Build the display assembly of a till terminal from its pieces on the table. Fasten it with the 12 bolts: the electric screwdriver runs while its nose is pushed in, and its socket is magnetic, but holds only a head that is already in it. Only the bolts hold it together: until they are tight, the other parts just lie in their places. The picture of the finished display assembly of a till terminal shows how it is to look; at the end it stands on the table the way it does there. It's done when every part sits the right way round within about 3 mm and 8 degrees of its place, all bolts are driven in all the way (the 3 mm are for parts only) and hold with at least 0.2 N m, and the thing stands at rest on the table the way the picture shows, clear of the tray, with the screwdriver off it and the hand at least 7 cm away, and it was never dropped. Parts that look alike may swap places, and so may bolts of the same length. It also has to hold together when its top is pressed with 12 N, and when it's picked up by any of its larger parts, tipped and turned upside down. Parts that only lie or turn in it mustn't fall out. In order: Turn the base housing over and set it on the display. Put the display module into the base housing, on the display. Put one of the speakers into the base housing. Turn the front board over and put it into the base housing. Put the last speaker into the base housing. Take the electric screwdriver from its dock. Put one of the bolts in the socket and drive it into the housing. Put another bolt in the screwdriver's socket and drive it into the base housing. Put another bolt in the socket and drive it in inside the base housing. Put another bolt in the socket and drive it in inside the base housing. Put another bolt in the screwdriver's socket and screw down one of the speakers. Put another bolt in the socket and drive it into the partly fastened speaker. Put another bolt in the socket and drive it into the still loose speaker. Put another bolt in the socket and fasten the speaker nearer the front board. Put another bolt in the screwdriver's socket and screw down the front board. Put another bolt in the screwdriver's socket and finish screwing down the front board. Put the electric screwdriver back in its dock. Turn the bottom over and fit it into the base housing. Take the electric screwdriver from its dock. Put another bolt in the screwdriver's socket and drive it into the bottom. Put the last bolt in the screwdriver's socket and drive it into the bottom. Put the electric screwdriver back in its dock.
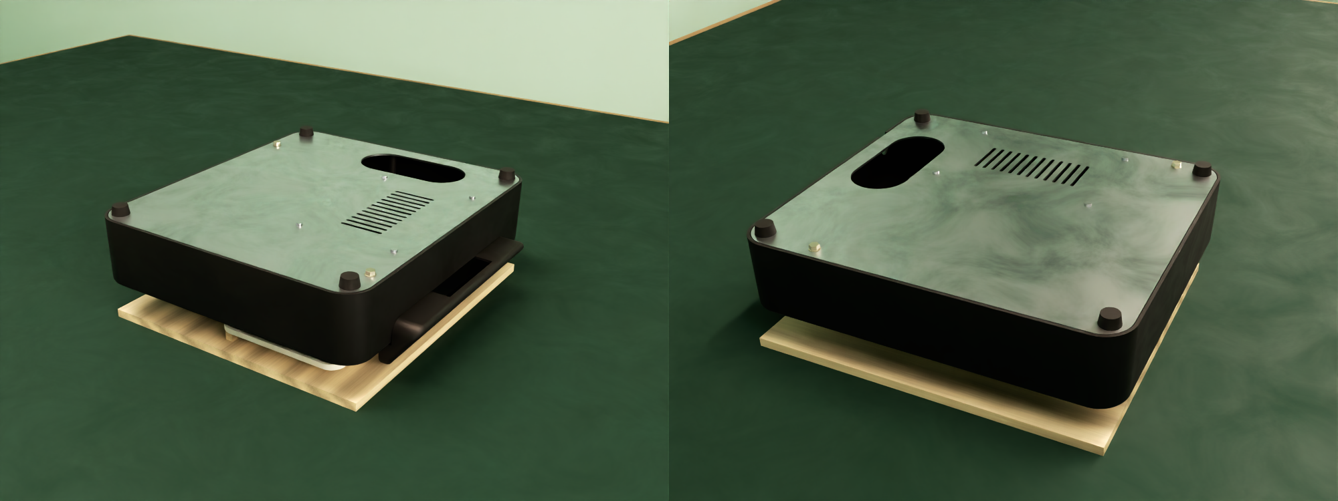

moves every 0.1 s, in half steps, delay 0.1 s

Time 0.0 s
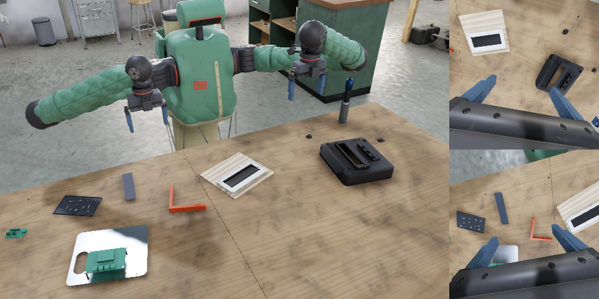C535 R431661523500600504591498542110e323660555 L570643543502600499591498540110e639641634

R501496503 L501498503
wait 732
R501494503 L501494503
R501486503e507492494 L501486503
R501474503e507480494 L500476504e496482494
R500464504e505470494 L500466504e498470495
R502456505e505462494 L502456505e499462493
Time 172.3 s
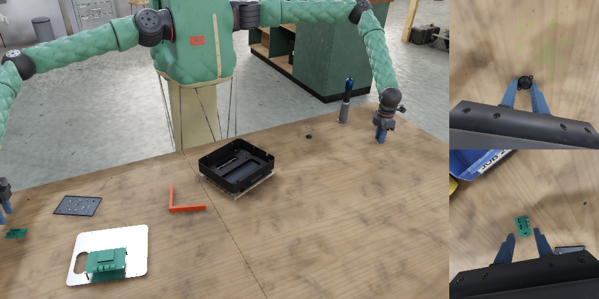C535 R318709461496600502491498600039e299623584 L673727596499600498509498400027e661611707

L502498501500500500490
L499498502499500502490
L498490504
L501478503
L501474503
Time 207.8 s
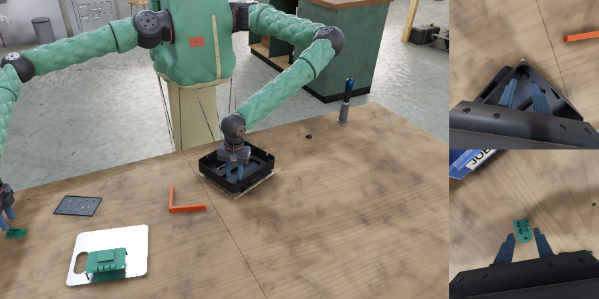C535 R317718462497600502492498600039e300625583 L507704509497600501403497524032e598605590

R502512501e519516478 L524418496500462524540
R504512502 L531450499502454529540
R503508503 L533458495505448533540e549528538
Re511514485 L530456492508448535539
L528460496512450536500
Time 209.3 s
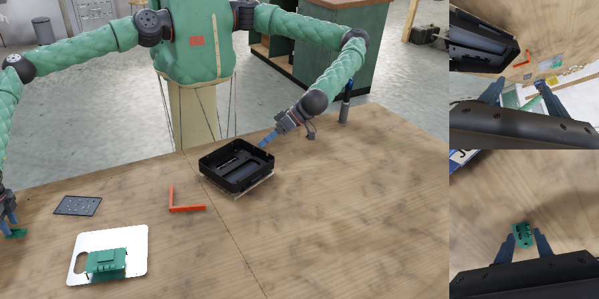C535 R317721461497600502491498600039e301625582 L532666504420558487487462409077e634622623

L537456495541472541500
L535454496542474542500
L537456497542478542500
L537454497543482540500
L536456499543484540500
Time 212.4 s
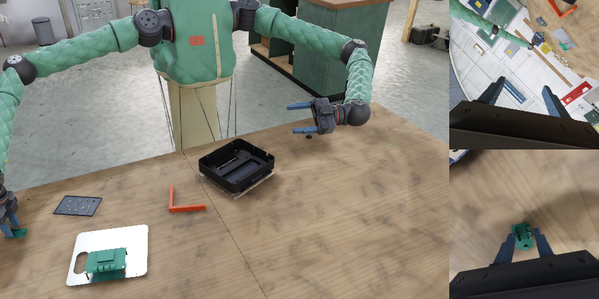C535 R318725461497600502491498600039e301627581 L550642502401500484514551415077e637635632

hold
hold
R501496503500500500494
hold
hold
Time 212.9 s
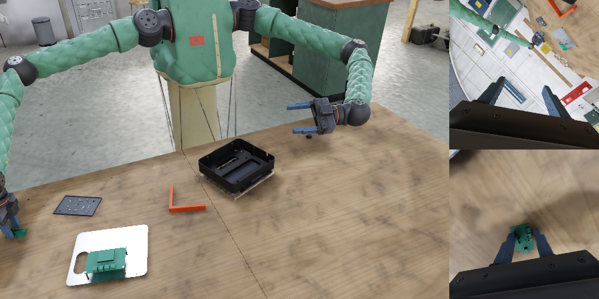C535 R318726461497600502491498600033e302627581 L550642502401500484514551415077e638635632

hold
R501494503499500502496
hold
hold
hold
R499496502500500500496
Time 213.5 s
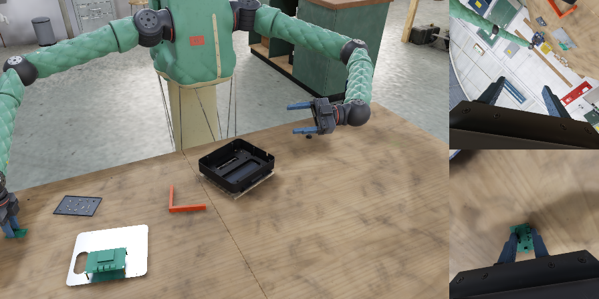C535 R318726461496600502491498600029e301627581 L550642502401500484514551415077e638635632

hold
R501496503498500499490
R501496503498500499490
R501496503500500500490
hold
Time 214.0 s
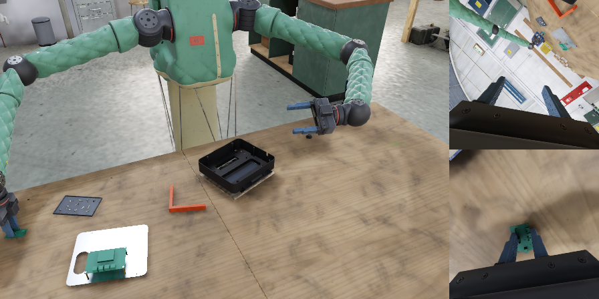C535 R318726461497600501491498600027e301627581 L550642502401500484514551415077e637635632

R501490503
R501480503
R501472503
R501472503
R499478502
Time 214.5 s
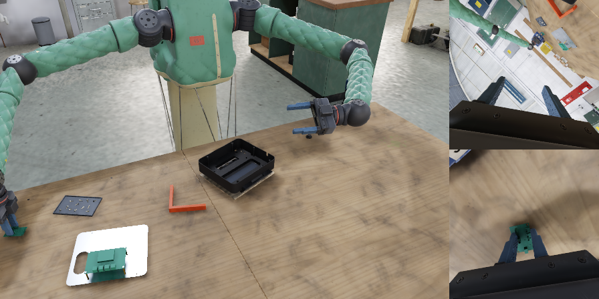C535 R318723461497600502491498600027e301626582 L550642502401500484514551415077e638635632

R499484502
R501488503
hold
hold
hold
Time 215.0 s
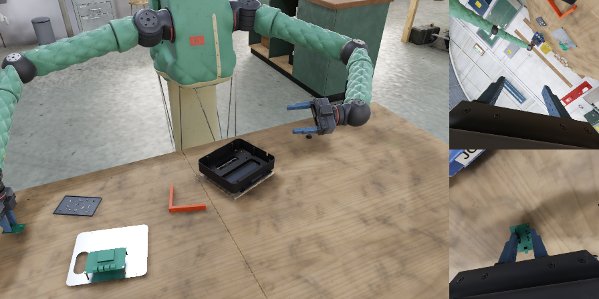C535 R318720461497600502491498600027e300625582 L550642502401500484514551415077e637635632

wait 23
R502482501
R505462503
R523444506500498496500
R548432511501496489500
R570446515503494484500
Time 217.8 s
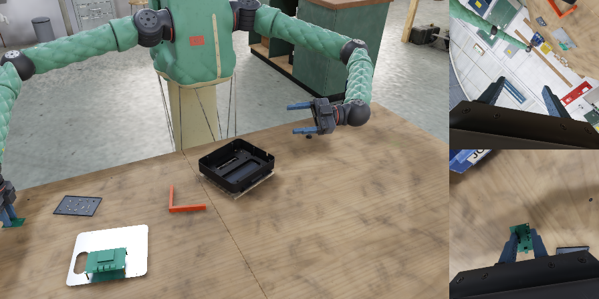C535 R323709462500600502490498599027e299621584 L550642502401500484514551415077e638635632

R591466518503492479500
R603478519502492477500
R602482518502492477500
R603482519502490477500
R603480521502490477500
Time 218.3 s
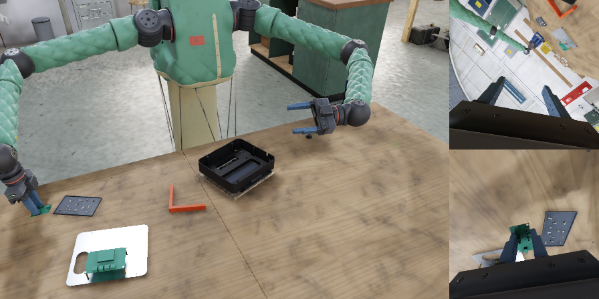C535 R347704466518598504483499598027e299621584 L550642502401500484514551415077e637635632

R605480520502492477500
R603480519500492476500
R602480518500492476500
R602480518500492476500e519520473
R603480519500492476500
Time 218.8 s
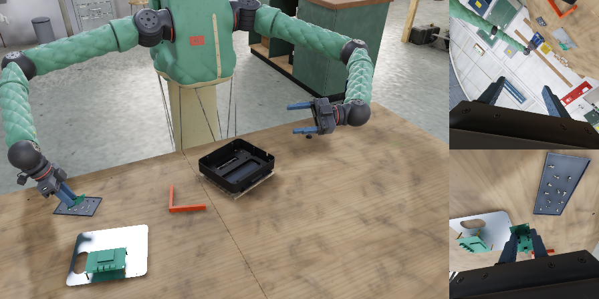C535 R378699471540591508474503597027e301624581 L550642502401500484514550415077e638635632

R603478519498492475500
R603478521497492477500
R598478521497492477500
R599478519498494475500
R599478519498494475500
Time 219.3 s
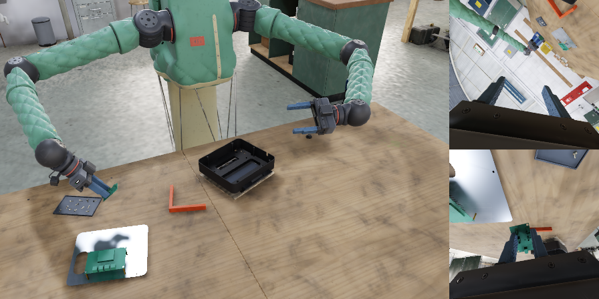C535 R406694476559580510469511594027e304628577 L550642502401500484514551415077e638635632

R603478519497494477500
R603478519497494477500
R601476520496494476500
R603478521496494476500
R598478521497494477500
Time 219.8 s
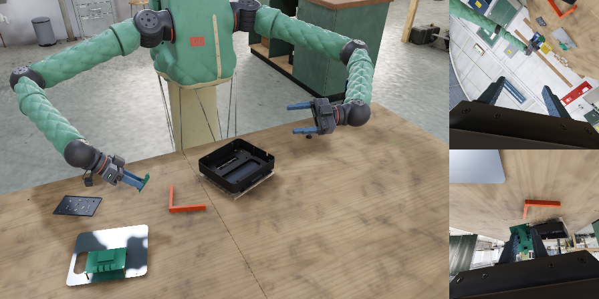C535 R435688481574566512466521592027e310636571 L550642502401500484514551415077e638635632

R600476522496494476500
R603476521496496476500
R601478520496496476500
R599478519496496476500
R599476519496496476500
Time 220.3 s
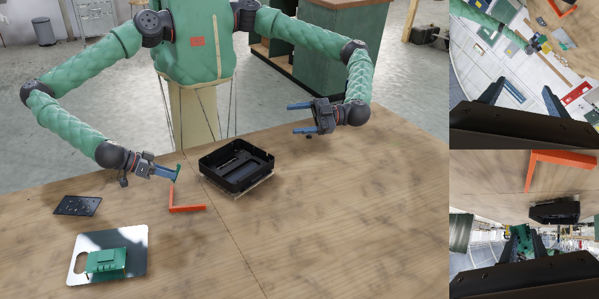C535 R462683486587548514468531589027e320648565 L550642502401500484514551415077e638635632

R600476518494498475500 L492510503508500502500
R597476518494498475500 L484528501516500503500
R597478518496498476500 L471548500527500504500
R599476519496498476500 L461568498539498507500
R599476519494498475500 L453578496545498508500
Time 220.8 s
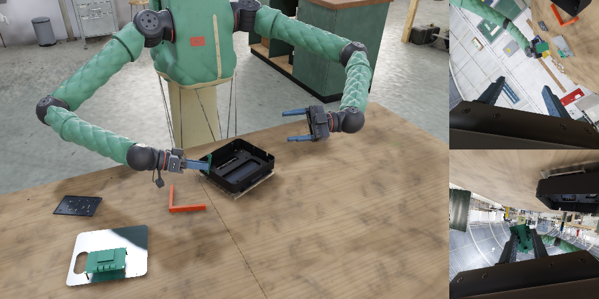C535 R487678490594530515473541587027e331660559 L546650501401500484513564424077e636637630

R598476521494498475500 L447578495545500508500
R595476519495500478500 L441566495537500506500e462520458
R585476515494500480500 L436548495525500503500
R568480514497500483500 L443524496515500500500
R548488511499500488500 L454510499
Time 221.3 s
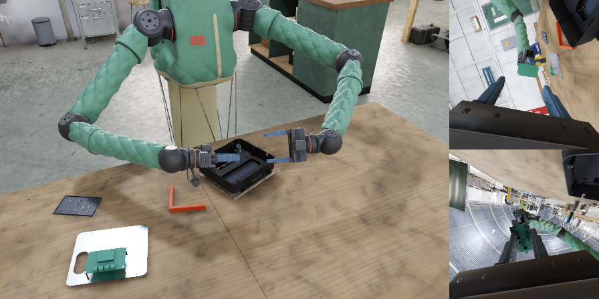C535 R512672494598510516481550584027e350675555 L530668499401500484509586450077e630641623

R530490507497500492500 L471500500502500501500
R517492506498500495500 L482498501
R509494504
hold
L501498503
